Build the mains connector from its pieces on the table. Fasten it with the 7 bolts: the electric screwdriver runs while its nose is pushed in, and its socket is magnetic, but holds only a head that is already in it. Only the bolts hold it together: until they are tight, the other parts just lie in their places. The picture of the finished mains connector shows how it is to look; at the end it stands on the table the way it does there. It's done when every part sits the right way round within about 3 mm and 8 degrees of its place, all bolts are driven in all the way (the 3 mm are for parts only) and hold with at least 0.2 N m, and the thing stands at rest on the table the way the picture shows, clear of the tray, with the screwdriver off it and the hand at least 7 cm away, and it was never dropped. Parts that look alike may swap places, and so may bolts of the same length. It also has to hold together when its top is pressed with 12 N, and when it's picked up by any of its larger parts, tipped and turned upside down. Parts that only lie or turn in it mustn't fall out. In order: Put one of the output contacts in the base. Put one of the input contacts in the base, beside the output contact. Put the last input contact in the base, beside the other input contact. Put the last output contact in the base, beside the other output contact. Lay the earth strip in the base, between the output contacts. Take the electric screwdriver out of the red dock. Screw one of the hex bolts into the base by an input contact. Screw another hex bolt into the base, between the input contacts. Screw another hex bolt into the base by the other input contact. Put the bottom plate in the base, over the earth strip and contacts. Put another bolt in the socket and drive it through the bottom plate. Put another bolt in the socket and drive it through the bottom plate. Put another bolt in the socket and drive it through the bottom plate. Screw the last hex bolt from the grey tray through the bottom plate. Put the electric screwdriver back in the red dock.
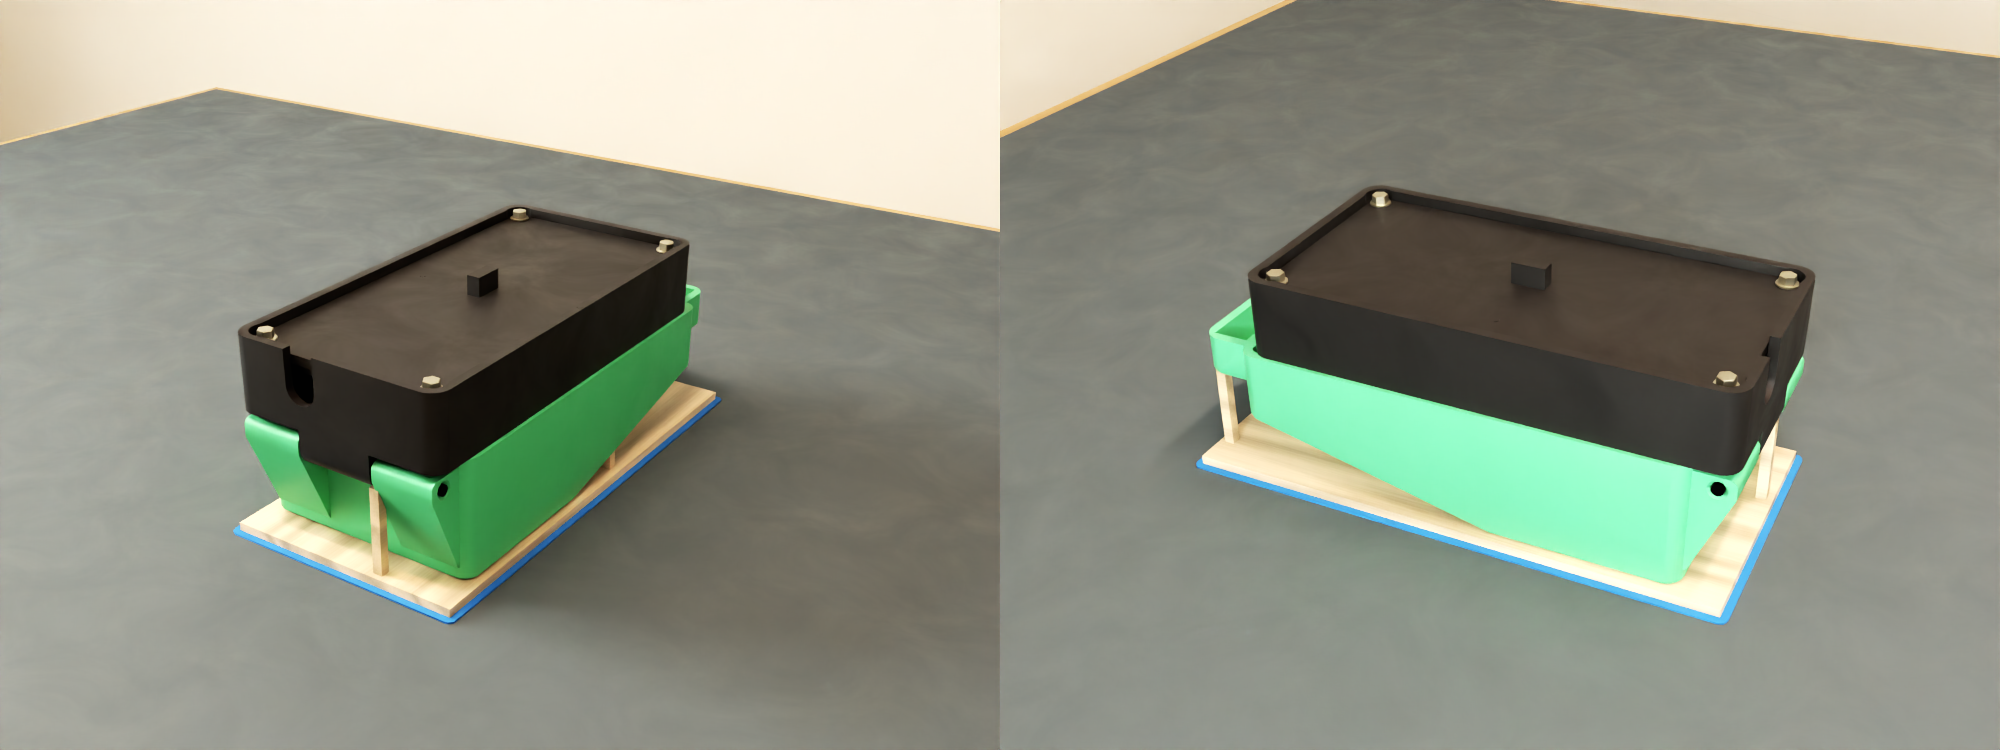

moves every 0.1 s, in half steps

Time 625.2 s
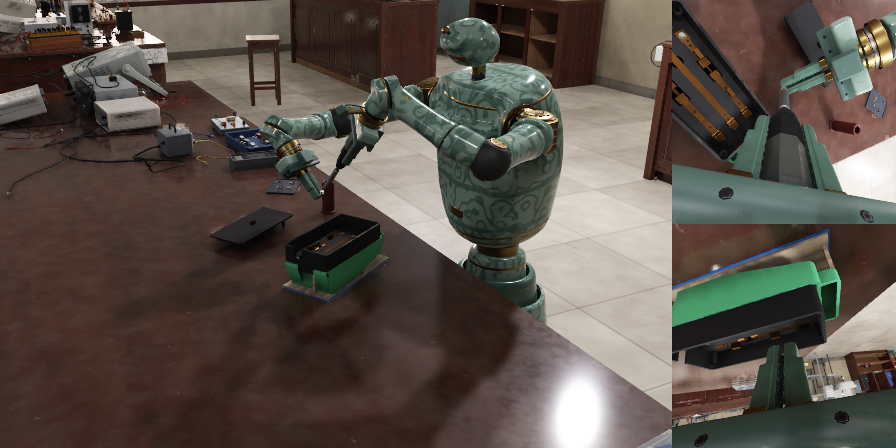C523 R484677711551572453568500573004e499647791 L502648696458583538492455589029e582630638

L494508506505488496500
L497504505498504503500
L498502503485532514500
L500500500470556524500
L500500500464566530500
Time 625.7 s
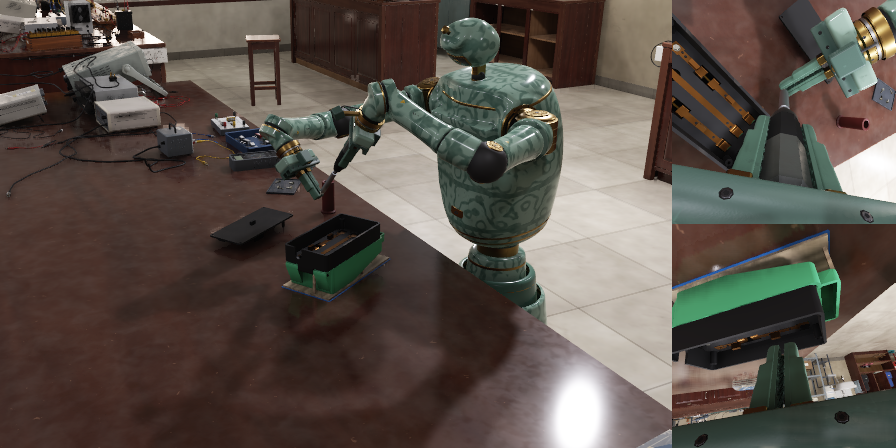C523 R484677711551572453568500573004e499647791 L500650697458583537510464593029e580632639

L503500499472552525500
L504498500499500502500
L503498502526450478500
L502496504537432468500
L500496504530446476500
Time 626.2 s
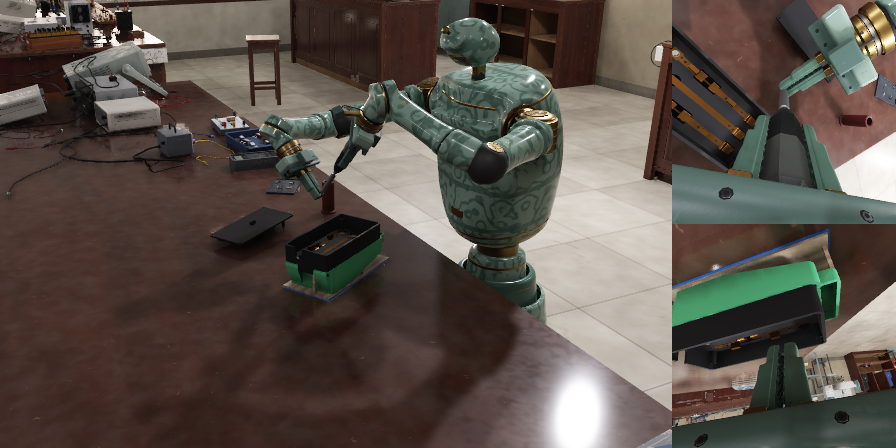C523 R484677711551572453568500574004e499647790 L500650697458583537500459591029e581632639

L499496502500500500500
L500496500474548522500
L500498500465566529500
L502500501471558527500
L502500501484532516500
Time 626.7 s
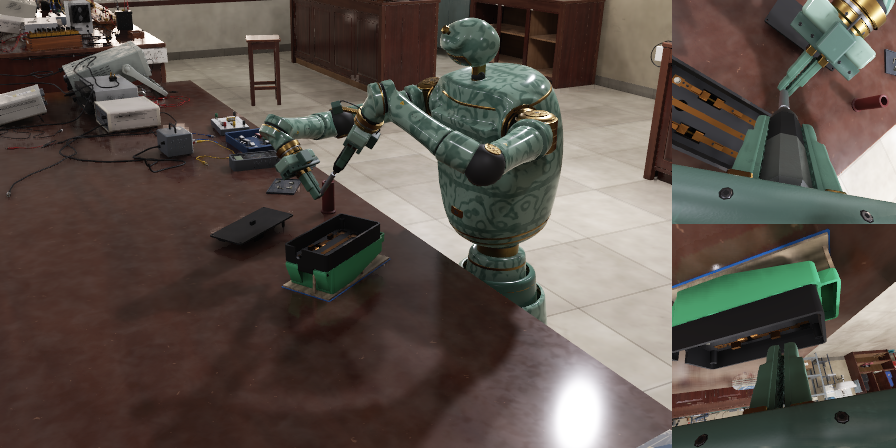C523 R484677711551572452568500573004e499647791 L500651697458583536533477591029e580634640

L503498499495510504500
L502496501
hold
hold
hold
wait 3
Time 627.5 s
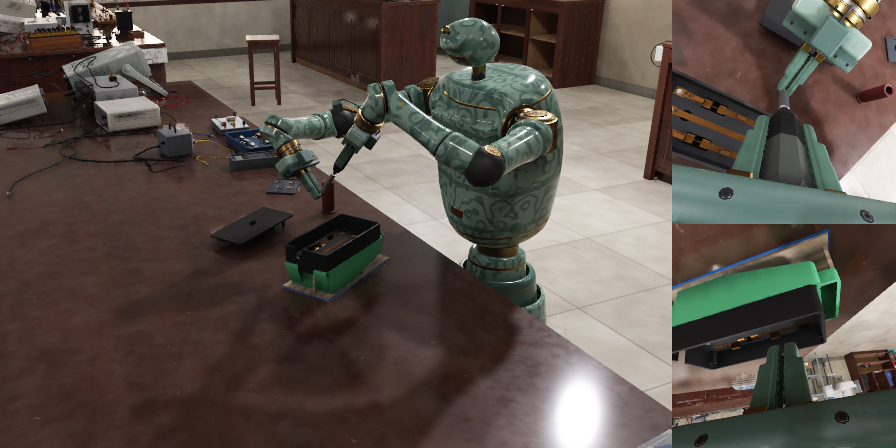C523 R484677711551572453568500574004e499647791 L500651697458583536538480590029e579635640

R502498501500500500514
R502498501500500500512
hold
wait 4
R499496502 L503496499
R498494503 L504492498
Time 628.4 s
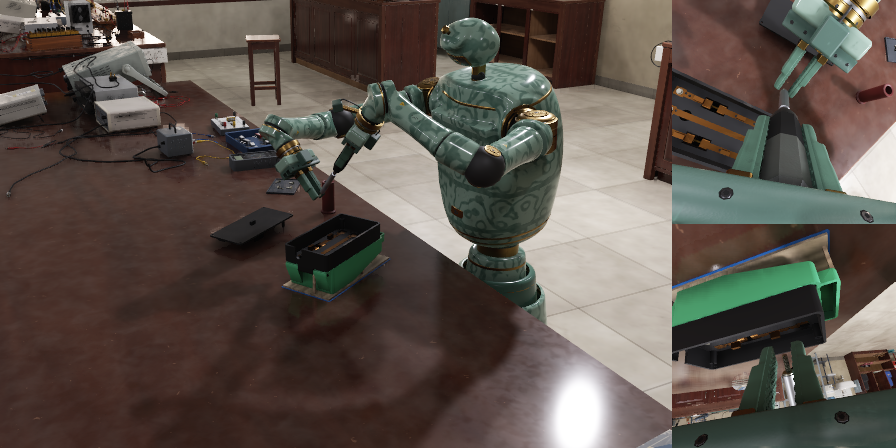C523 R484677711551572453568500573016e499647791 L500651697458583536538479590029e580635640

R492486509 L505486487497500498500
R485476514 L506480473494498494500
R484472516 L498488451490498485500
R489476512 L488498429482498476500
R493488508 L477508411477496468500
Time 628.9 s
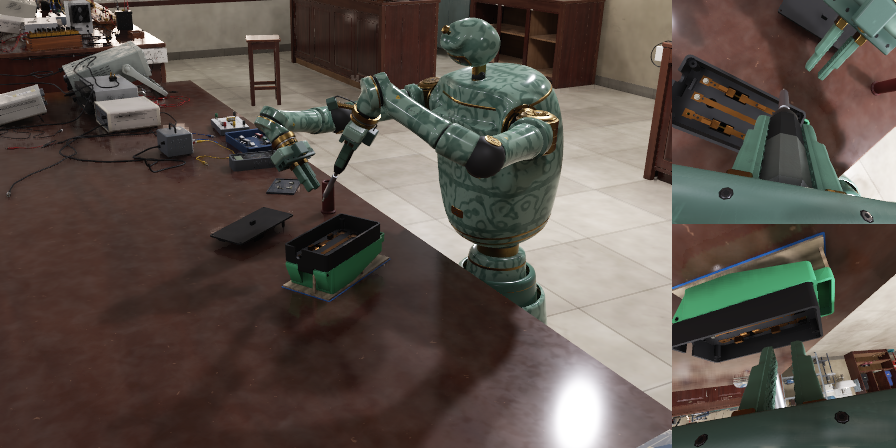C523 R481672714551572453568500573016e498644791 L500649686468590529535483592029e578628641

R498494503 L472514404473494466500
L471518401471494465500
L471518401470494467500
L476522417475496472500
L482528439480498479500
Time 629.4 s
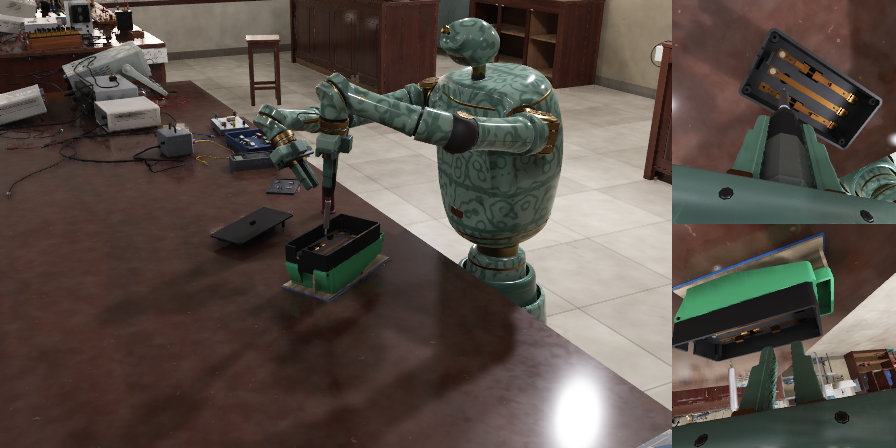C523 R480671714551572453568500573016e498643791 L493654660498600506527495596029e565619655

L490530465488498489500
L499528486
R502498501 L502520497497500501500
hold
hold
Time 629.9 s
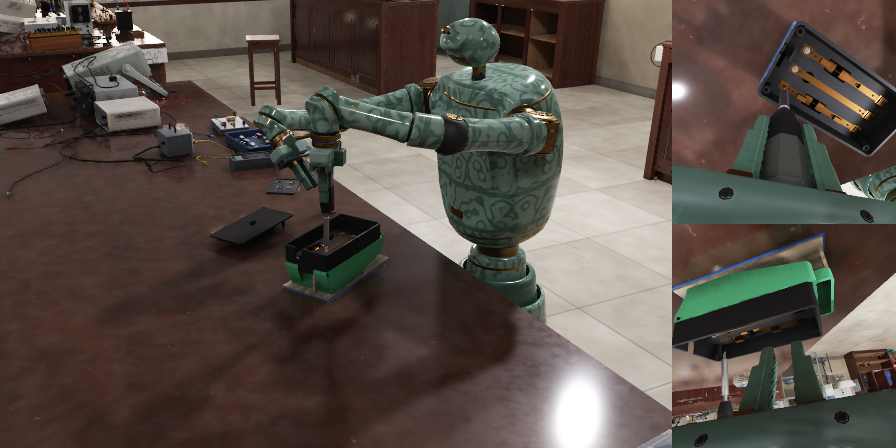C523 R480671714551572453568500574016e498643791 L491661655503600500526499597029e562621658

hold
hold
hold
L502498501
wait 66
L505506503496500502500
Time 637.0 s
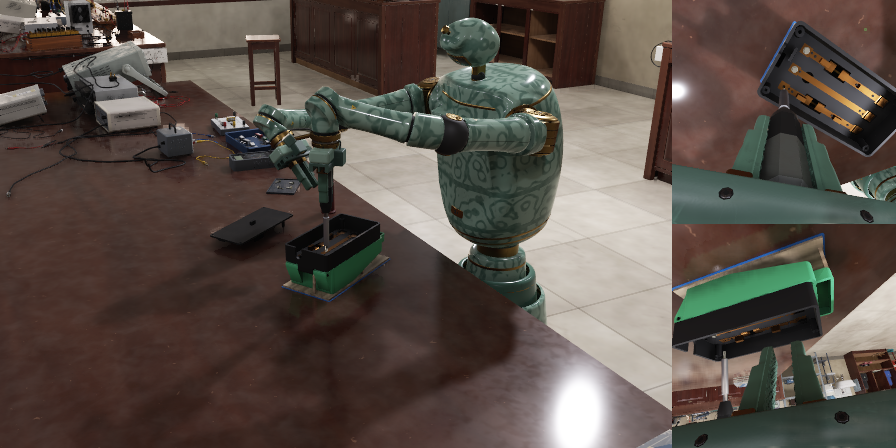C523 R480671714551572453568500574016e498643791 L491661655503600500526499597029e562621658

L511518509491500508500
L516524512490500510500
L517524514491500511500
L510518510493500508500
L504510505
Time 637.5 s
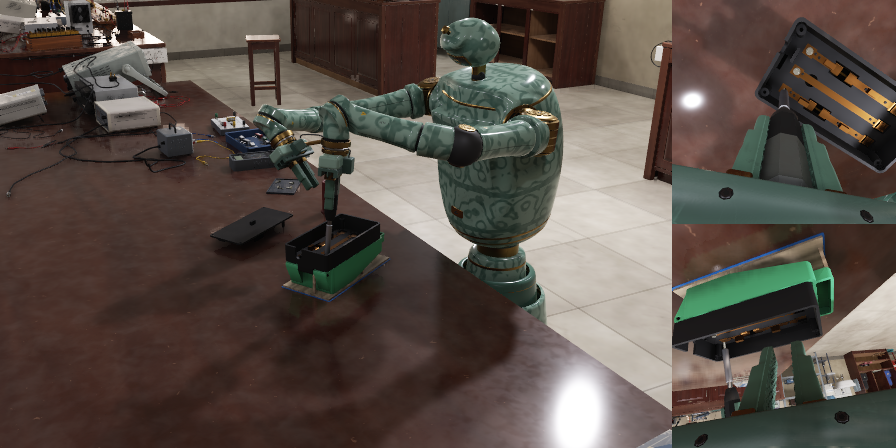C523 R480671714551572453568500574016e498643791 L494667657494599491526510596029e568626650

L502504504
hold
L499496497505500496500
L492496491510500490500
L486496488511500488500
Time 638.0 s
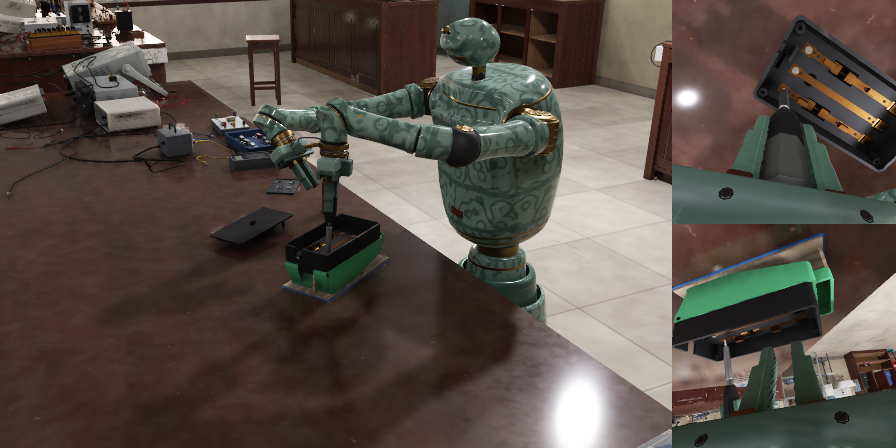C523 R480671714551572453568500574016e498643791 L493668657498600495526505597029e566626652

L488498489509500489500
L494496494506500494500
L499496497
hold
hold
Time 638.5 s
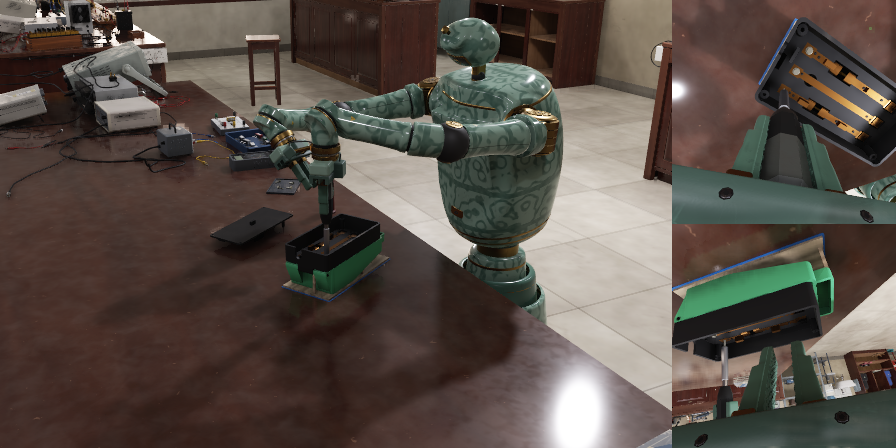C523 R480671714551572453568500574016e498643791 L491668655503600500526499597029e562625657

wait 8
L502498501
L502502501
L502508501
L502510501
L502512501
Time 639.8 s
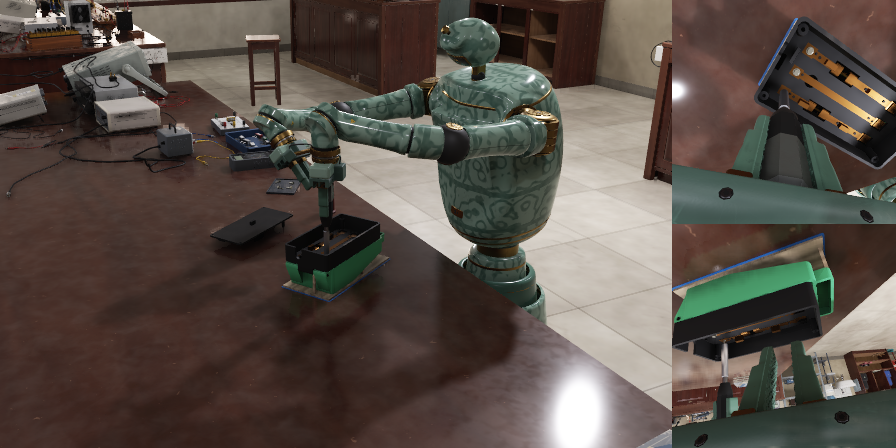C523 R480671714551572453568500574016e498643791 L491670655503600500526499597029e562626656

L502512501
L502514501
hold
hold
hold
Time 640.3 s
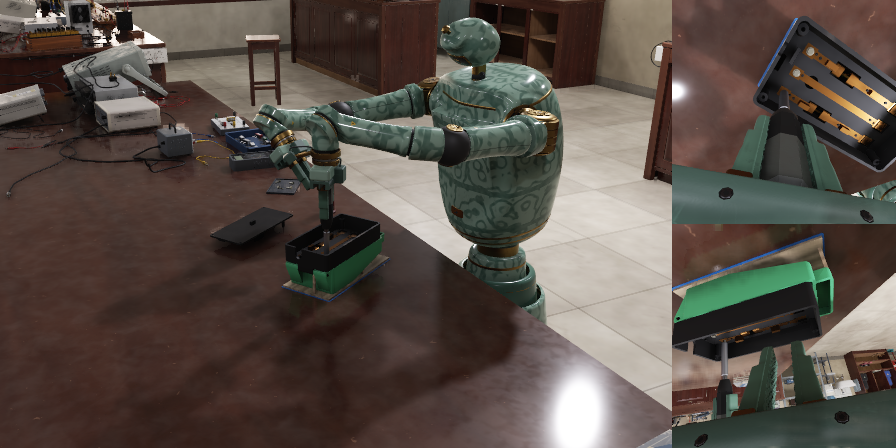C523 R480671714551572453568500574016e498643791 L491671655503600500526499597029e563627656

L502510501
hold
L500510500
L500510500
hold
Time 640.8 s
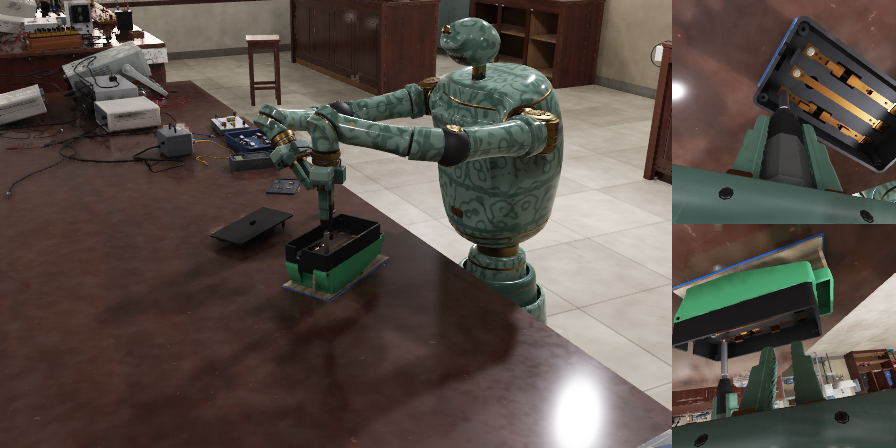C523 R480671714551572453568500574016e498643791 L491671655503600500526499597029e562627656

L502510501
L502512501
hold
hold
hold
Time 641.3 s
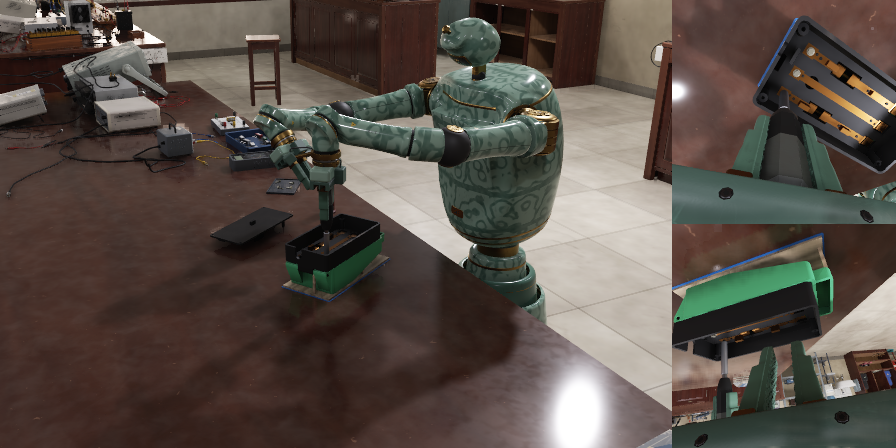C523 R480671714551572452568500574016e498643791 L492672655503600500526500597029e563628656

hold
hold
L500512500
hold
hold
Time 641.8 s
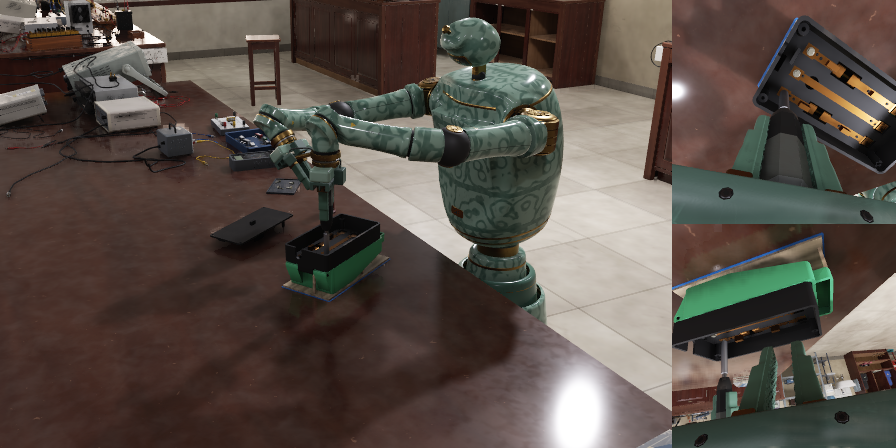C523 R480671714551572452568500574016e498643791 L491672655503600500526499597029e562628656

hold
hold
hold
L502512501
hold
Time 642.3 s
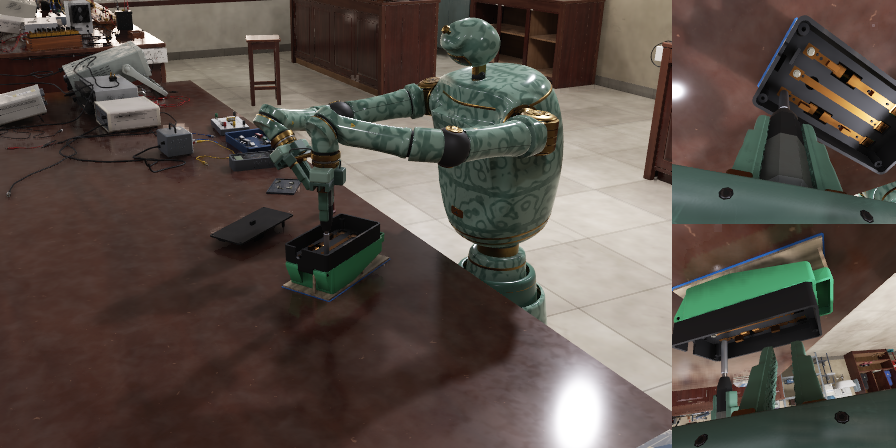C523 R480671714551572452568500574016e498643791 L491672655503600500526499597029e563628656

hold
hold
hold
L500512500
hold
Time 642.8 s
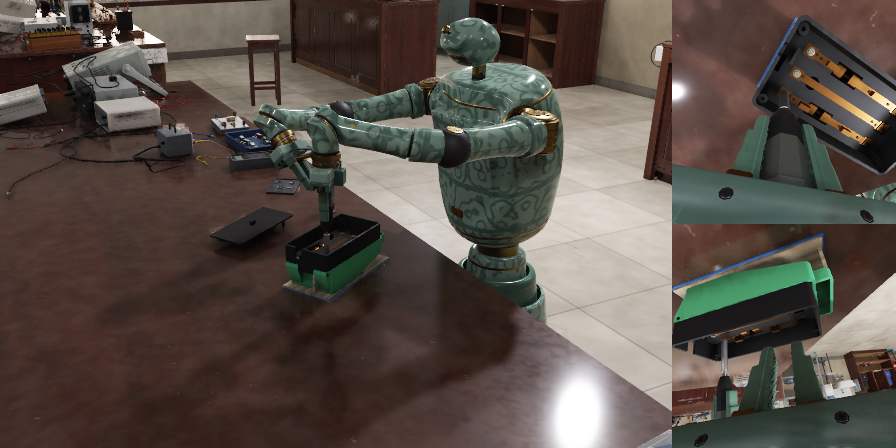C523 R480671714551572452568500574016e498643791 L491673655503600500526499597029e563628656

hold
hold
hold
L502512501
hold
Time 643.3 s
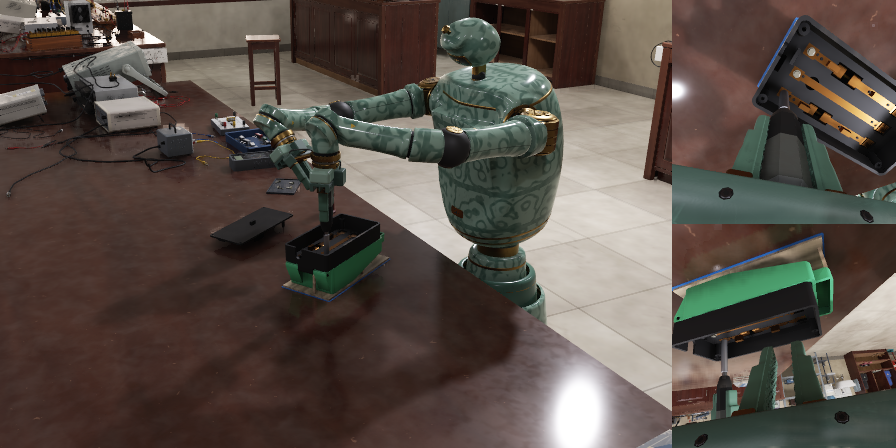C523 R480671714551572452568500574016e498643791 L491673655503600500526500597029e563628656

hold
hold
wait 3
Le495534504
hold
hold
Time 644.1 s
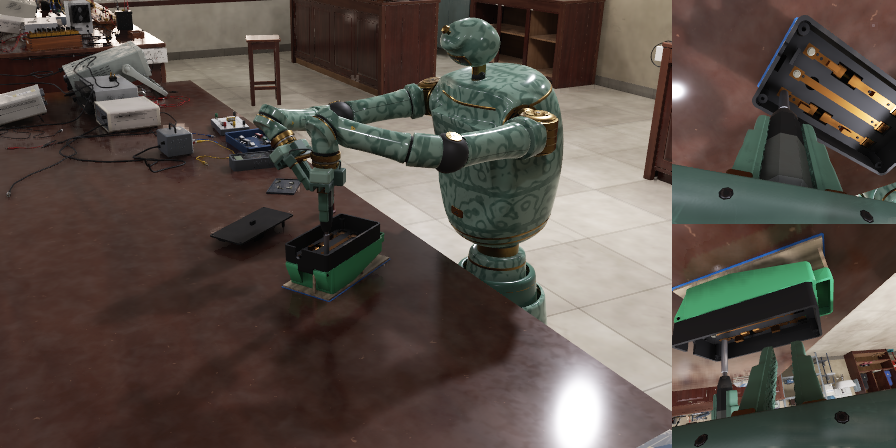C523 R480671714551572453568500574016e498643791 L491673655503600500526499597029e562632657

hold
hold
hold
hold
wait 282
R498502499499500502500
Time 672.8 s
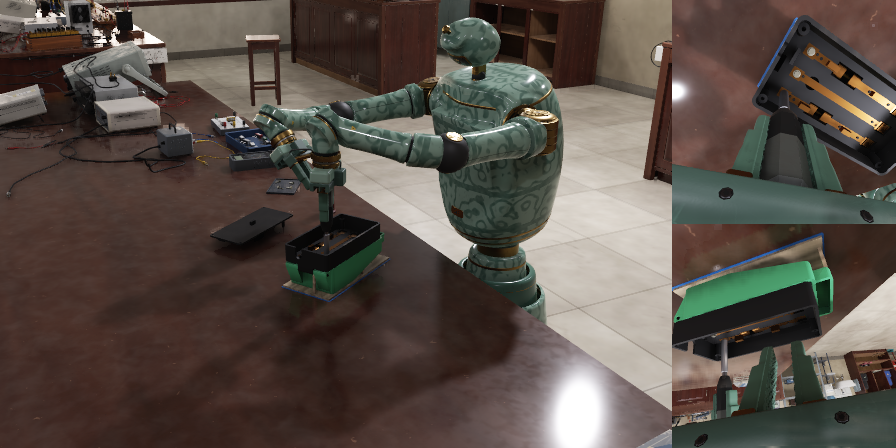C523 R480671714551572452568501574016e498643791 L491673655503600500526500597029e562632657

R493504505498496508500 L500506500
R485508514494488515500 L500496500
R473516526489480528500 L500476500
R463522536484472539500 L500458500
R459524543483464546500 L502436501
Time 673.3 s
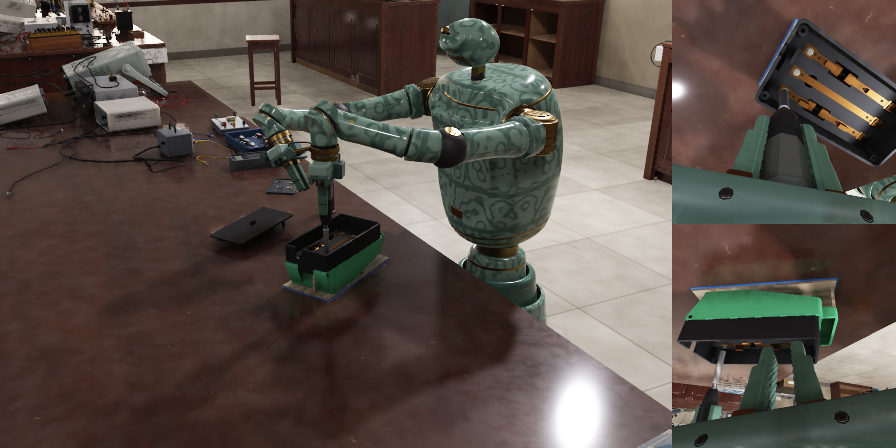C523 R474675719543577453555519582016e497645796 L491668655503600500526499597029e561629658

R456524544484462548500 L503434502
R454526545486460549500 L503452502
R454526545488460549510 L502474501
R454526545491458548500 L502488501
R454524545494458547500 L502494501
